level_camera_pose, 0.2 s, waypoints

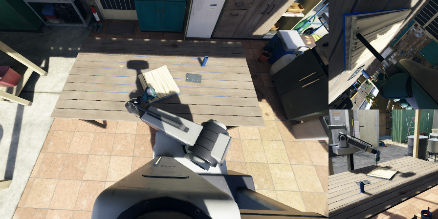R -45 743 425, 99 4 15, -15 18 97, 0, tips 36 65 102, 19 32 74, 5 29 74, -8 26 69, -20 27 70. Base. Camera 884, 0 93 36, 100 0 0
R489686356599504515485518597000t500500500i500500500m500500500r500500500l500500500 B500500500

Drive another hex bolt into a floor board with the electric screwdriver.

R489685356599505515485518597000t498503499i500499499r499503485l503500481
